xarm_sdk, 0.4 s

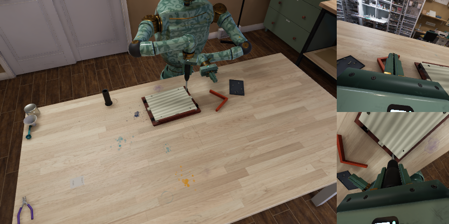R 457 -118 168, 0 0 -100, -50 -86 0, 33. L 518 49 106, 99 0 -11, 0 -100 0, 2. Base. Camera 1466 -570 1030, -64 20 -74, 32 95 -1
right.set_servo_cartesian([457.4, -118.2, 168.3, 179.9, 0.0, -30.3])
right.set_gripper_position(254)
left.set_servo_cartesian([517.9, 49.2, 105.9, 179.4, -83.9, 0.5])
left.set_gripper_position(14)
base.move(0.0, 0.0, 0.0)

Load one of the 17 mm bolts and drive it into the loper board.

right.set_servo_cartesian([458.0, -118.4, 164.7, 179.9, 0.0, -30.3])
right.set_gripper_position(0)
left.set_servo_cartesian([518.5, 49.1, 105.4, 180.3, -83.8, -0.3])
left.set_gripper_position(0)
base.move(-0.1, 0.0, 0.0)
